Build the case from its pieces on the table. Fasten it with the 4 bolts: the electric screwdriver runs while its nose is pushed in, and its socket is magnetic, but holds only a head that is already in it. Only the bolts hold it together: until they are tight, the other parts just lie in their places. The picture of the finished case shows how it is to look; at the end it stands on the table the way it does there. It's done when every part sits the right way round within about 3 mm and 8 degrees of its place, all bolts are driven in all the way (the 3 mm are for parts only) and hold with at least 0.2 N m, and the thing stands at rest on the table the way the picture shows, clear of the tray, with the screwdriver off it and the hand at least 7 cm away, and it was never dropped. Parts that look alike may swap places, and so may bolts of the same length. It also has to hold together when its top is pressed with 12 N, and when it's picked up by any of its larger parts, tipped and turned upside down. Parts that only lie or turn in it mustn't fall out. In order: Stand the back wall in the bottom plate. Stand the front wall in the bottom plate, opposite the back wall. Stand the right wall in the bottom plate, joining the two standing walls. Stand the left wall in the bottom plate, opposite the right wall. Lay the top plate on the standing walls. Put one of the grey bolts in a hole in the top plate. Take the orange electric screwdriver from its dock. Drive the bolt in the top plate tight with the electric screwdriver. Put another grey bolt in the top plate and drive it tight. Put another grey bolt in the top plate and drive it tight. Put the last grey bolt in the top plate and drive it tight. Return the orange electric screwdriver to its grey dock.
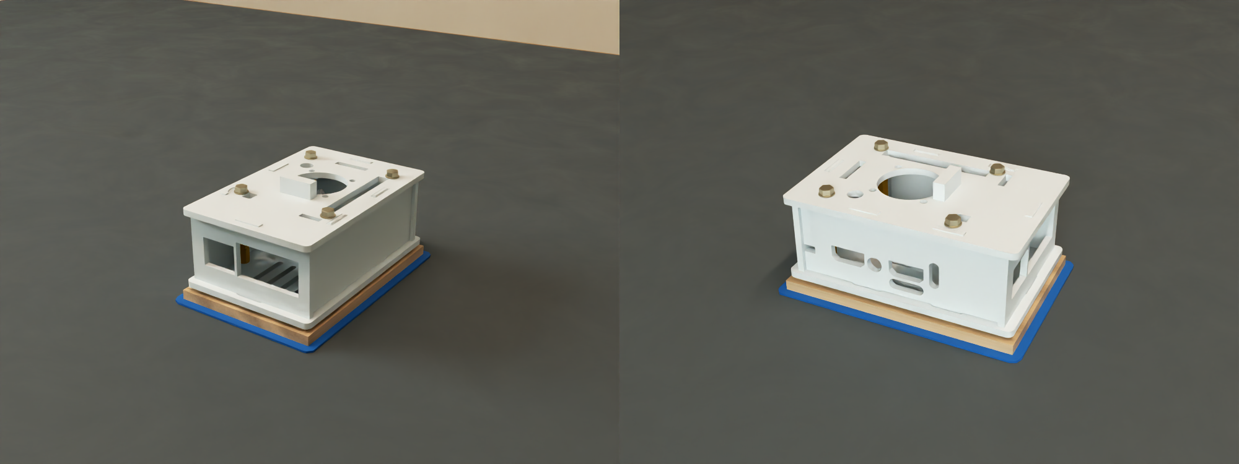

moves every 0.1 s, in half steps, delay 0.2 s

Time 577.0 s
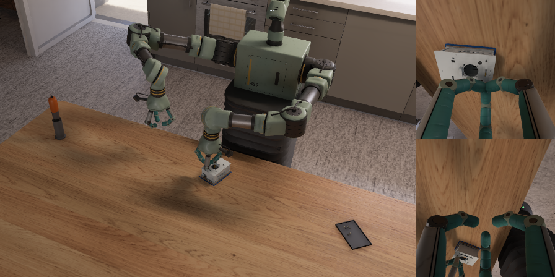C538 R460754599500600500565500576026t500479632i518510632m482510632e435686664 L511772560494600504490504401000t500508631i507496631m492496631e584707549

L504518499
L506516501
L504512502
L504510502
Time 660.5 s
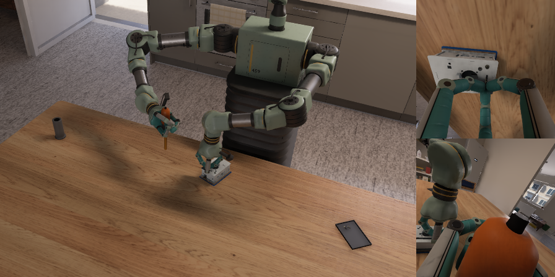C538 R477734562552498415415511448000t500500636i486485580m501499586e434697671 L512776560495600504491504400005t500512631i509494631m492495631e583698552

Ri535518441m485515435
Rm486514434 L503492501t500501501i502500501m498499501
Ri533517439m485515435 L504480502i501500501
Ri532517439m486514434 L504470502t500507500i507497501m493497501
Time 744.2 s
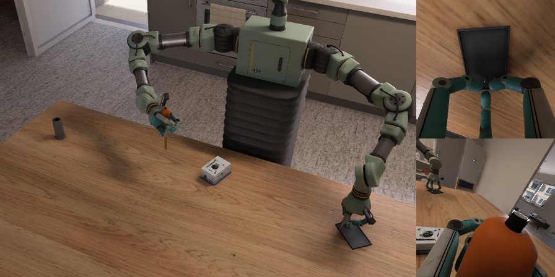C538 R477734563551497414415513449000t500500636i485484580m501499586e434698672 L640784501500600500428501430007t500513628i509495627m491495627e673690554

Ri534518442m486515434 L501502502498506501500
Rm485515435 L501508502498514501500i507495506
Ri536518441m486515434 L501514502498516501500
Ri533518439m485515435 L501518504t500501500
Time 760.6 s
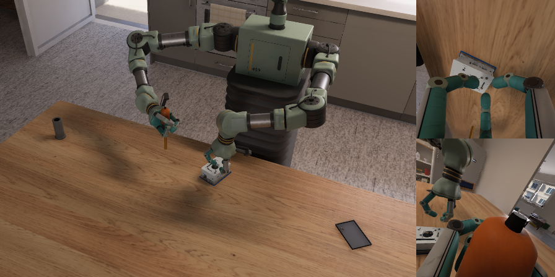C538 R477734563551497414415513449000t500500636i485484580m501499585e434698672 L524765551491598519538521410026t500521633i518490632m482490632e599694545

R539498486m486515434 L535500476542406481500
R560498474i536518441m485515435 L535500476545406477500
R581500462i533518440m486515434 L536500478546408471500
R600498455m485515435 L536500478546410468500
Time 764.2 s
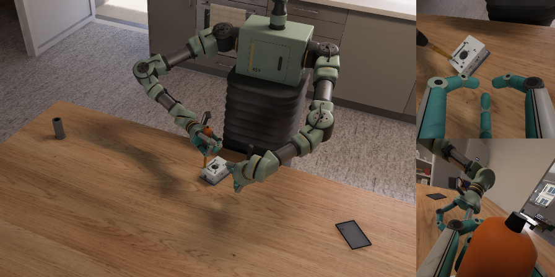C538 R518740543551498414415513449000t500500636i485484579m501499585e443717643 L539767541479574564591490541026t500521633i518490632m482490632e607707545

Rm485515434
Rm484515435
Rm485515434
Rm484515435
Ri536518441m485515434
Rm484515435
Rm485515434
Rm484515435
Rm485515434
Ri536519442m484515435
Ri534519441m486515434
Rm485515435
Rm486515434
Rm485515435
Rm486515434
Rm485515435
Rm486515434
Rm485515435
Rm486515434
Rm485515435
Rm486515434
Rm485515435
Rm486515434
Rm485515435
Rm486515434
Rm485515435
Rm486515434
Rm485515435
R506492501m486515434
R506490498m485515435
R508488497m486515434
R509488496m485515435
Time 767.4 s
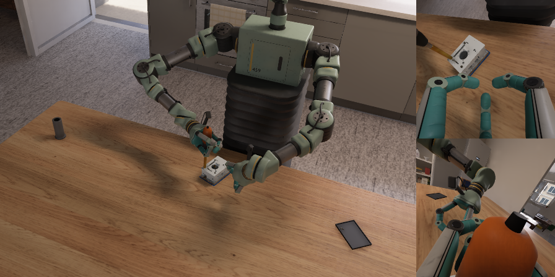C538 R518740543551499414415514449000t500500636i485484579m501499585e443717643 L539767541479574564591490541026t500521633i518490632m482490632e607707545

R511490495m486515434
R512492497i534519442m485515435
R512494497i534518442m486515434
R511496498500500500500m485515435
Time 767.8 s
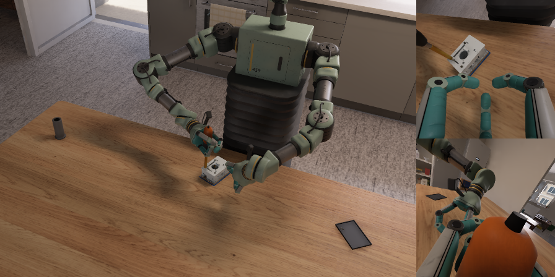C538 R519739542551498414415514449000t500500636i485484579m501499585e444717642 L539767541479574564591490541026t500521633i518490632m482490632e607707545

R509496496m486515434
R509496496m485515435
R509496496m486515434
R509496496m485515435
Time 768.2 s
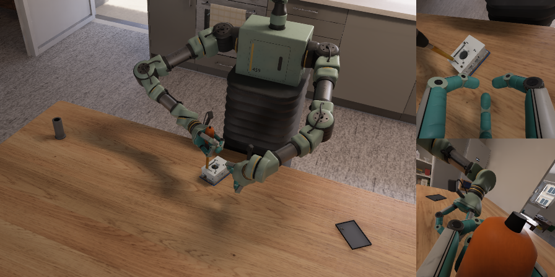C538 R520739542551498414415514449000t500500636i485484579m501499585e445717641 L539767541479574564591490541026t500521633i518490632m482490632e607707545

Rm486515434
R508496497i536518441m485515435
R506494498i533518440m486515434
R508492497m485515435
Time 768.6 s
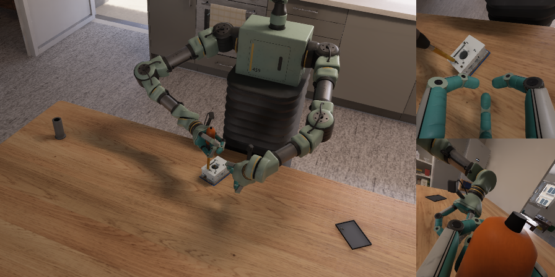C538 R521739541551497414415514449000t500500636i485484579m501499585e445717640 L539767541479574564591490541026t500521633i518490632m482490632e607707545

R508488497m486515434
R508486497m485515435
R508484497m486515434
R506484498m485515435
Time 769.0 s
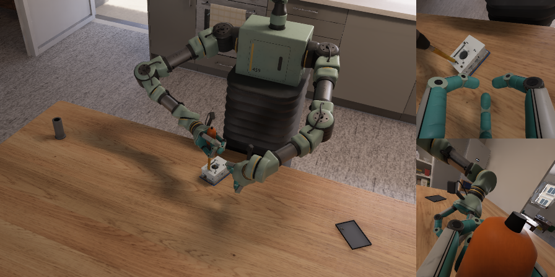C538 R522738540551497414415514449000t500500636i485484579m501499585e445717638 L539767541479574564591490541026t500521633i518490632m482490632e607707545

Rm486515434
R506490501m485515435
Rm486515434
Rm485515435
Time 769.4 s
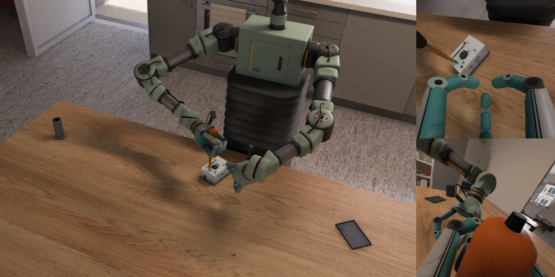C538 R522737540551497414415514449000t500500636i485484579m501499585e445716638 L539767541479574564591490541026t500521633i518490632m482490632e607707545

Rm486515434
Rm485515435
Rm486515434
Rm485515435
Rm486515434
Rm485515435
Rm486515434
Rm485515435
Rm486515434
Rm485515435
Rm486515434
Rm485515435
Rm486515434
Rm485515435
Rm486515434
Rm485515435
Rm486515434
Rm485515435
Rm486515434
Rm485515435
Rm486515434
Rm485515435
Rm486515434
Rm485515435
Rm486515434
Rm485515435
Rm486515434
Rm485515435
Rm486515434
R501498502m485515435
R502504503m486515434
R502510503m485515435
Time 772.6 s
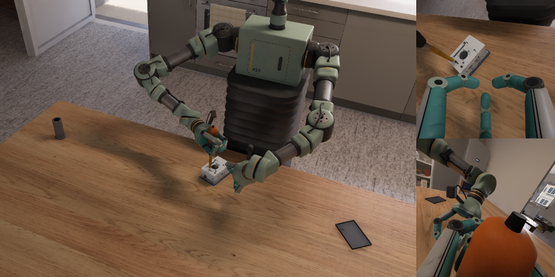C538 R523737540551497414415514449000t500500636i485484579m501499585e445716638 L539767541479574564591490541026t500521633i518490632m482490632e607707545

R502510503m486515434
R502508503m485515435
R502504503500500500500m486515434
R502504503m485515435
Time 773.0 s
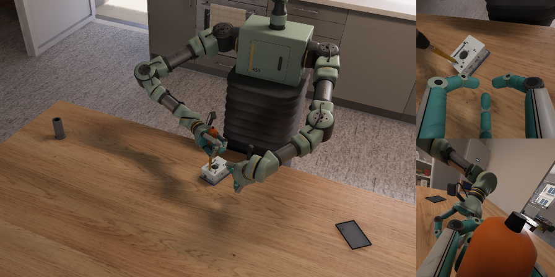C538 R523738540551497414415514449000t500500636i485484579m501499585e446717638 L539767541479574564591490541026t500521633i518490632m482490632e607707545

R503504501m486515434
R503504501m485515435
R503504501m486515434
R504508502m485515435
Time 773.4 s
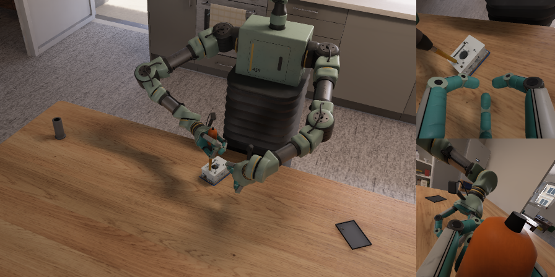C538 R523739540551497414415514449000t500500636i485484579m501499585e446718638 L539767541479574564591490541026t500521633i518490632m482490632e607707545

R502510503m486515434e504504495
Rm485515435
R502506503m486515434
Rm485515435
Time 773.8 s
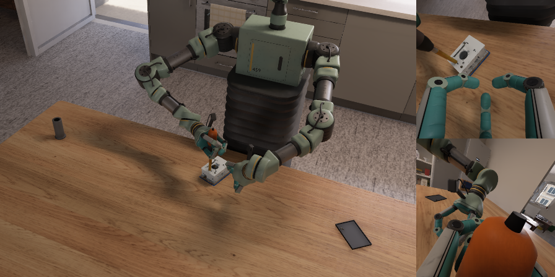C538 R523740540551498414415514449000t500500636i485484579m501499585e446718638 L539767541479574564591490541026t500521633i518490632m482490632e607707545

R504500502m486515434
R504498502m485515435
R504496502m486515434
R505494504m485515435
Rm486515434
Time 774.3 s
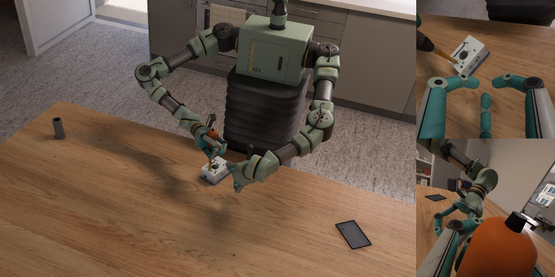C538 R523740540551498414415514449000t500500636i485484579m501499585e446718638 L539767541479574564591490541026t500521633i518490632m482490632e607707545

R505494504m485515435
R504492502m486515434
R504490502m485515435
R503488501m486515434
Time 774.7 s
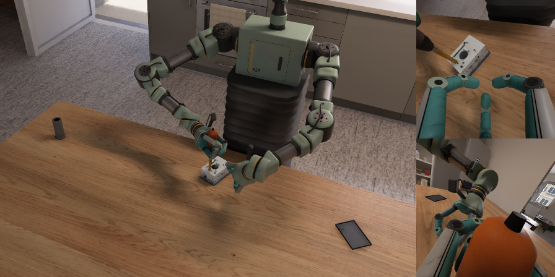C538 R523740540551498414415514449000t500500636i485484579m501499585e446718638 L539767541479574564591490541026t500521633i518490632m482490632e607707545

R504488502m485515435
R503486501m486515434
R503484501m485515435
R501484502m486515434
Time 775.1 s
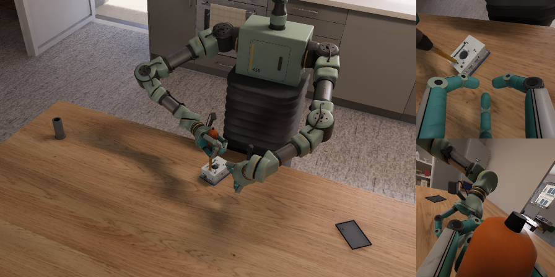C538 R523739540551497414415514449000t500500636i485484579m501499585e446717638 L539767541479574564591490541026t500521633i518490632m482490632e607707545

R502484503m485515435
R509484506m486515434
R517484510m485515435
R534486518m486515434
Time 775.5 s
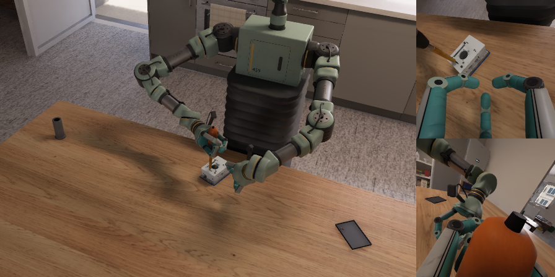C538 R523737540551497414415514449000t500500636i485484579m501499585e445716637 L539767541479574564591490541026t500521633i518490632m482490632e607707545

R549488525m485515435
R560490531m486515434
R564492534m485515435
R558496531m486515434
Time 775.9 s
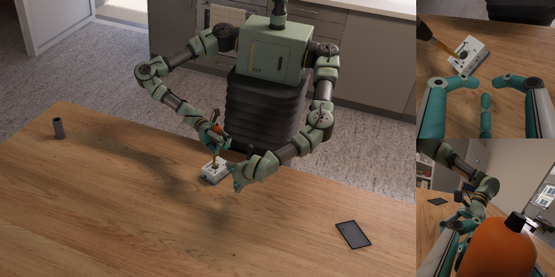C538 R529736543551497414415514449000t500500636i485484579m501499585e446716635 L539767541479574564591490541026t500521633i518490632m482490632e607707545

R546502524m485515435
R531506517m486515434
R518508512m485515435
Rm486515434
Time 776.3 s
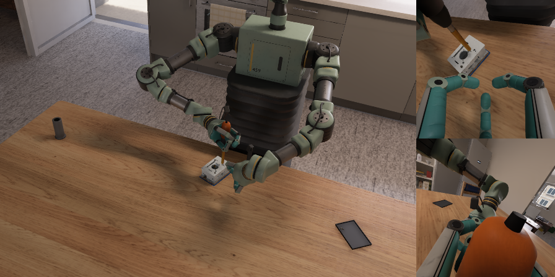C538 R536736547551497414415514449000t500500636i485484579m501499585e448717632 L539767541479574564591490541026t500521633i518490632m482490632e607707545

R505502504m485515435
Rm486515434
Rm485515435
Rm486515434
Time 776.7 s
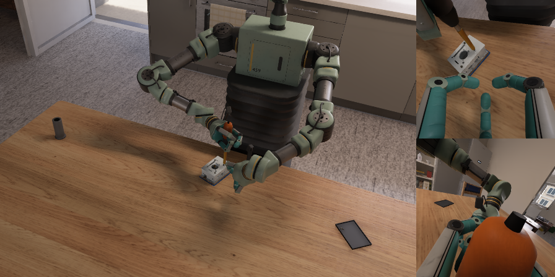C538 R537737547551497414415514449000t500500636i485484579m501499585e449719632 L539767541479574564591490541026t500521633i518490632m482490632e607707545

Rm485515435
Rm486515434
Rm485515435
Rm486515434
Rm485515435
Rm486515434
Rm485515435
Rm486515434
Rm485515435
Rm486515434
Rm485515435
Rm486515434
R504498502m485515435
Rm486515434
R504500502m485515435
R503500501m486515434
R503500501m485515435
R503500501m486515434
Rm485515435
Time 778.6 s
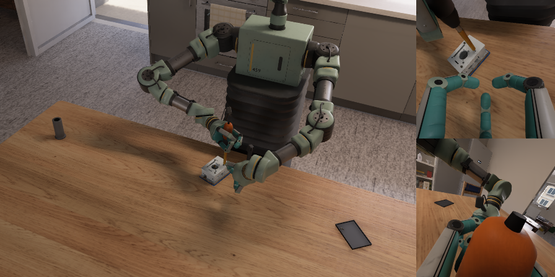C538 R537737547551497414415514449000t500500636i485484579m501499585e449719632 L539767541479574564591490541026t500521633i518490632m482490632e607707545

Rm486515434
R502498503m485515435
Rm486515434
Rm485515435
Rm486515434
R501496502m485515435
Rm486515434
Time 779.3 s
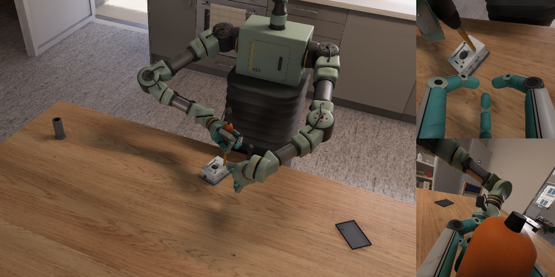C538 R537738547551497414415514449000t500500636i485484579m501499585e449719632 L539767541479574564591490541026t500521633i518490632m482490632e607707545

R501500502m485515435
R501502502m486515434
R501506502m485515435
R501506502m486515434
R502506503m485515435
R504506502m486515434
R504508502m485515435
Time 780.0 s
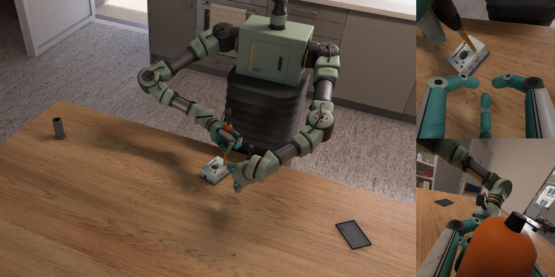C538 R537739547551497414415514449000t500500636i485484579m501499585e449720633 L539767541479574564591490541026t500521633i518490632m482490632e607707545

R503510501m486515434
Rm485515435
R501508502m486515434
Rm485515435
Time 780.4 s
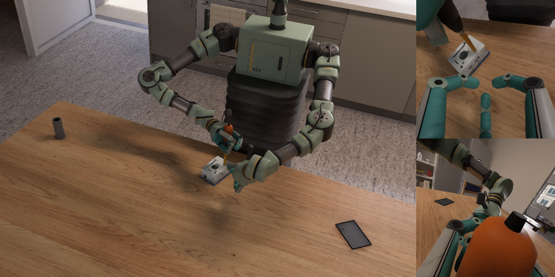C538 R537740547551498414415514449000t500500636i485484579m502498585e450720632 L539767541479574564591490541026t500521633i518490632m482490632e607707545

Rm486515434
Rm485516435
Rm486515434
Rm485516435
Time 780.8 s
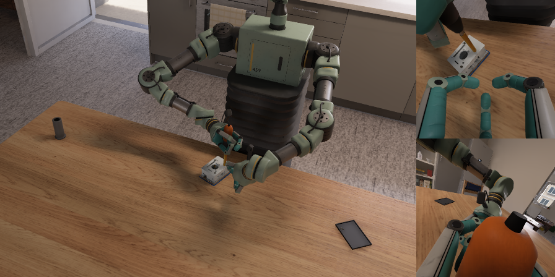C538 R537740547551498414415514449000t500500636i485484579m502498585e450720632 L539767541479574564591490541026t500521633i518490632m482490632e607707545

R501506504m486515434
Rm485516435
Rm486515434
Rm485516435
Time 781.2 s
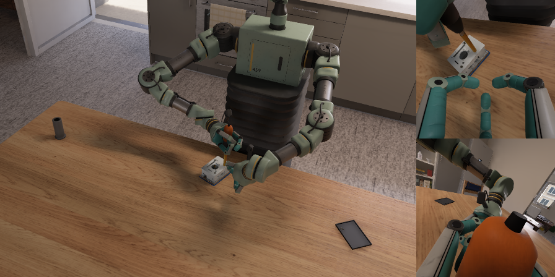C538 R537740547552498414415514449000t500500636i485484579m502498585e450720632 L539767541479574564591490541026t500521633i518490632m482490632e607707545

R501506504m486515434
R499506503m485516435
Rm486515434
Rm485516435
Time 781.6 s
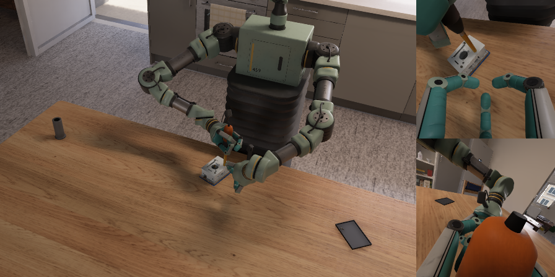C538 R537740547552498414415514449000t500500636i485484579m502498585e450720632 L539767541479574564591490541026t500521633i518490632m482490632e607707545

Rm486515434
Rm485516435
R501506502m486515434
Rm485516435
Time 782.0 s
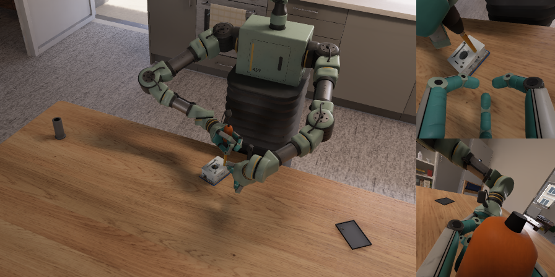C538 R537740547552498414415514449000t500500636i485484579m502498585e450720632 L539767541479574564591490541026t500521633i518490632m482490632e607707545

Rm486515434
Rm485516435
Rm486515434
R501506504m485516435
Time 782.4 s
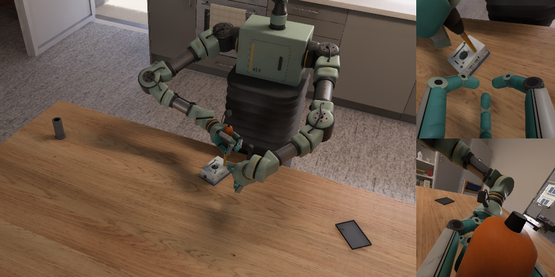C538 R537741547552498414415514449000t500500636i485484579m502498585e450721632 L539767541479574564591490541026t500521633i518490632m482490632e607707545

Rm486515434
Rm485516435
Rm486515434
Rm485516435
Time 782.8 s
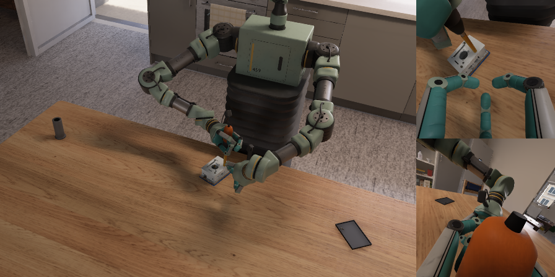C538 R537741547552498414415514449000t500500636i485484579m502498585e450721632 L539767541479574564591490541026t500521633i518490632m482490632e607707545

Rm486515434
Rm485516435
Rm486515434
Rm485516435
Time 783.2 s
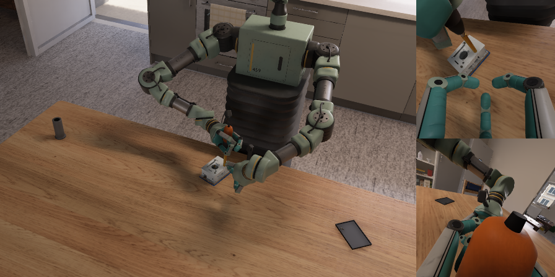C538 R537741547552498415416514448000t500500636i485484579m502498585e450721632 L539767541479574564591490541026t500521633i518490632m482490632e607707545

R501506502i534519442m486515434
Ri534518442m485516435
Ri536519442m486515434
Ri534519442m485516435
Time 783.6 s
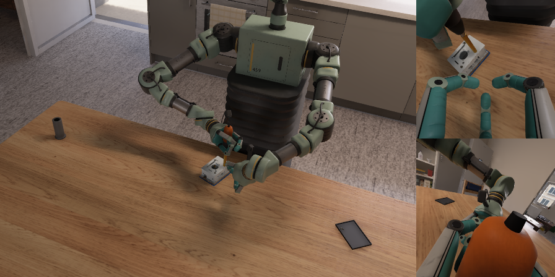C538 R537741547552498414415514449000t500500636i485484579m502498585e450721632 L539767541479574564591490541026t500521633i518490632m482490632e607707545

Ri534518442m486515434
Ri536519442m485516435
R501502504i534518440m486515434
R501498504i534519442m485515435
R501496504i534518442m486515434
R501496502i536519441m484515435
R502496503498498501500i533518440m485515434
R502496503500496500500i534519442m484515435
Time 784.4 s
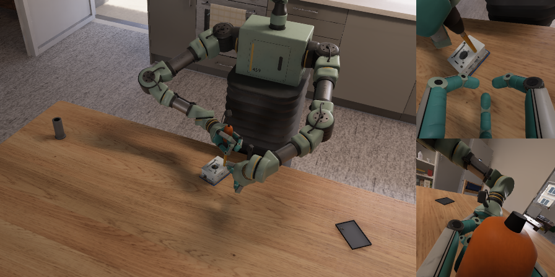C538 R537740547552498414415514449000t500500636i485484579m502498585e450720632 L539767541479574564591490541026t500521633i518490632m482490632e607707545

R503498505500494500500i534518442m486515434
R505498504500492500500i536519442m484515435
R505496504500492500500i534519442m486515434
R503496505i534518442m484515435
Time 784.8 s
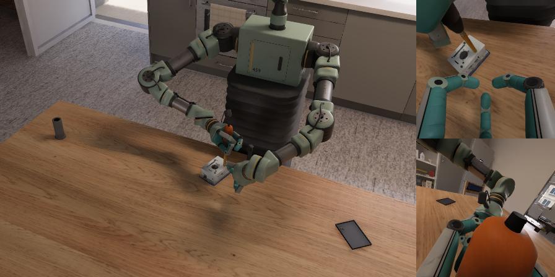C538 R538740547554498416417514447000t500500636i485484579m502498585e449720632 L539767541479574564591490541026t500521633i518490632m482490632e607707545

R502494503i536519442m486515434
Ri534518440m485515435
R502492503i535519442m486515434
Ri534518442m485515435
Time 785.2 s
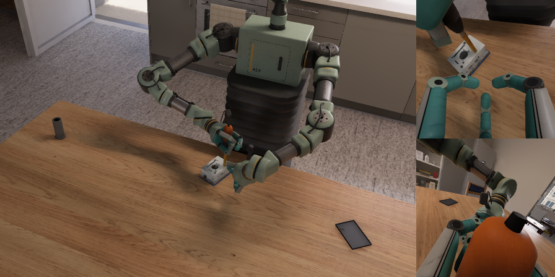C538 R538740548556497417418514445000t500500636i485484579m501499585e449720633 L539767541479574564591490541026t500521633i518490632m482490632e607707545

R502492503i536519441m486515434
R503490501i534518440m485515435
R503490501i534519442m486515434
R503490501501500502500i534518442m485515435
R504494502i536519442m486515434
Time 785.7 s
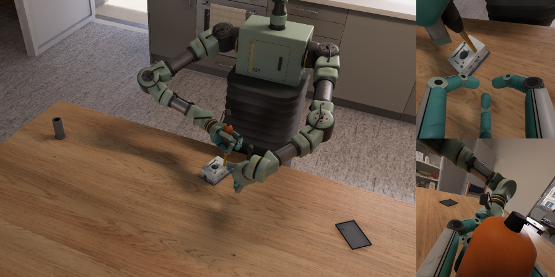C538 R538739548556497417418514444000t500500636i485484579m501499585e449720633 L539767541479574564591490541026t500521633i518490632m482490632e607707545

R504494502i534519442m485515435
R504494502i534518442m486515434
Ri536519442m485515435
Ri534518440m486515434
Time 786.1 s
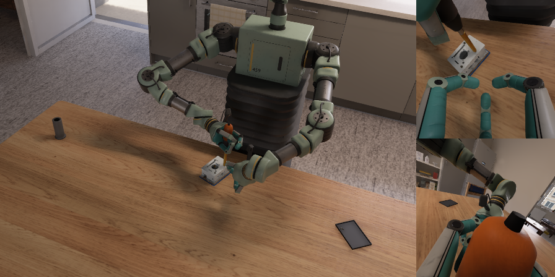C538 R538739548556497417418514444000t500500636i485484579m501499585e449719633 L539767541479574564591490541026t500521633i518490632m482490632e607707545

Ri535519442m485515435
Rm486515434
R501496502i536519441m485515435
Ri534518440m486515434
Ri534519442m485515435
Ri534518442m486515434
Ri536519442m485515435
Ri534519442m486515434
Ri534518442m485515435
Ri536519442m486515434
Ri534518440m485515435
Ri535519442m486515434
Rm485515435
Ri536519441m486515434
Ri534518440m485515435
Ri534519442m486515434
Ri534518442m485515435
Ri536519442m486515434
Ri534519442m485515435
Ri534518442m486515434
Ri536519442m485515435
Ri534518440m486515434
Ri535519442m485515435
Rm486515434
Ri536519441m485515435
Ri534518440m486515434
Ri534519442m485515435
Ri534518442m486515434
Ri536519442m485515435
Ri534519442m486515434
Ri534518442m485515435
Ri536519442m486515434
Ri534518440m485515435
Ri535519442m486515434
R501494502m485515435 L504496502
R498486501500504500500i536519442m486515434 L510490493
R489478502500508500500i534518440m485515435 L519484485
R468476507500510500500i535519442m486515434 L527476476500498500500
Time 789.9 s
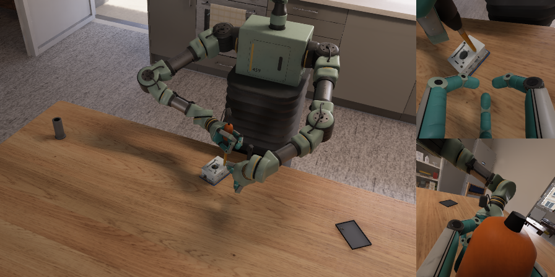C538 R538738548556497417418514444000t500500636i485484579m501499585e449719633 L539767541479574564591490541026t500521633i518490632m482490632e607707545

R442478515i534518442m485515435 L535472476498500501500
R414482523i536519442m486515434 L540470487495504503500
R392486530i534519442m485515435e454468592 L544474501491512508500
R377490533i534518442m486515434 L557482498484528519500
